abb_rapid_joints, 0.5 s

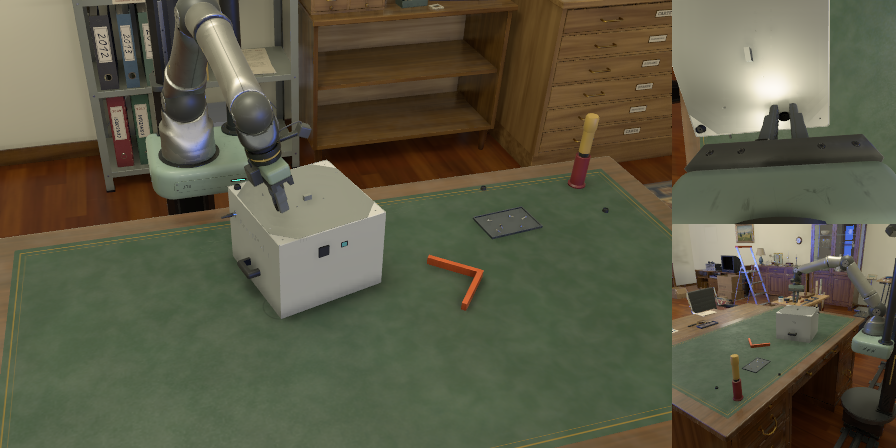R joints -8 32 -1 74 14 75 81, 613 130 237, -6 23 -97, 97 22 -1, 15. Torso joints 431. Base. Camera 1854 -133 1065, -78 24 -57, 28 96 2
MoveAbsJ [-8.0,32.4,-0.6,74.4,14.4,75.3,80.6], vmax, fine, tool0;
g_MoveTo 15.0;
Set_torso [430.8];
Set_base [0.0,0.0,0.0];

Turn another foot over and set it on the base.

MoveAbsJ [10.5,43.9,9.8,66.8,42.2,85.0,68.3], vmax, fine, tool0;
g_MoveTo 0.1;
